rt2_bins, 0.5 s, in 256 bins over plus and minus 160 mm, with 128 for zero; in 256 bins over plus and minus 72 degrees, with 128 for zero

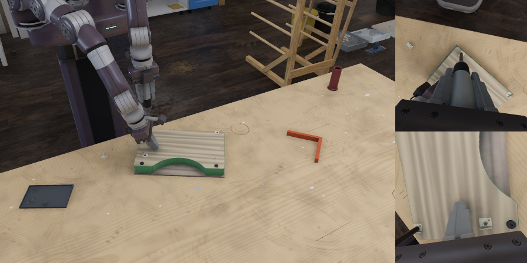R 545 64 59, 0 34 -94, 87 -47 -17, 0. L 440 88 199, 1 0 -100, 0 100 0, 32. Base. Camera 1493 -245 899, -70 36 -62, 46 89 -1

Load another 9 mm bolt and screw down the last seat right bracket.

0 128 128 128 128 128 128 255 129 128 133 128 128 128 195 128 128 128
